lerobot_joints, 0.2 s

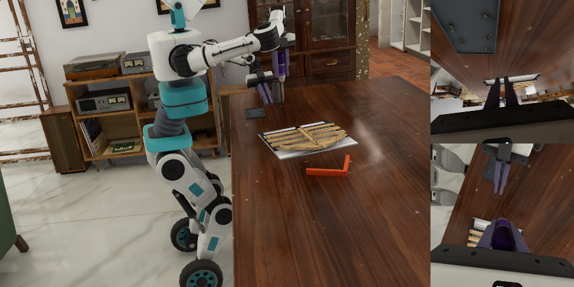R joints 101 23 -85 87 -80 100 -30, 477 -80 230, 0 0 -100, 99 11 0, 35. L joints 70 47 -89 104 -68 41 -52, 436 16 81, 0 -78 -63, 100 1 -1, 12. Torso joints 312. Base. Camera -128 -1794 663, 14 92 -37, 97 -20 -13
{"right_j1.pos": 100.9, "right_j2.pos": 22.6, "right_j3.pos": -84.7, "right_j4.pos": 87.1, "right_j5.pos": -80.0, "right_j6.pos": 99.7, "right_j7.pos": -30.3, "right_grip.pos": 28, "left_j1.pos": 70.2, "left_j2.pos": 47.3, "left_j3.pos": -89.0, "left_j4.pos": 103.8, "left_j5.pos": -67.7, "left_j6.pos": 40.5, "left_j7.pos": -52.2, "left_grip.pos": 9, "t1.pos": 312.5, "forward.pos": 0.0, "left.pos": 0.0, "turn_left.pos": 0.0}

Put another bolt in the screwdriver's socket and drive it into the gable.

{"right_j1.pos": 99.5, "right_j2.pos": 25.0, "right_j3.pos": -85.2, "right_j4.pos": 81.7, "right_j5.pos": -82.5, "right_j6.pos": 99.9, "right_j7.pos": -46.9, "right_grip.pos": 0, "left_j1.pos": 81.9, "left_j2.pos": 40.8, "left_j3.pos": -95.4, "left_j4.pos": 102.7, "left_j5.pos": -77.1, "left_j6.pos": 52.7, "left_j7.pos": -40.1, "left_grip.pos": 9, "t1.pos": 312.5, "forward.pos": 0.0, "left.pos": 0.0, "turn_left.pos": 0.0}
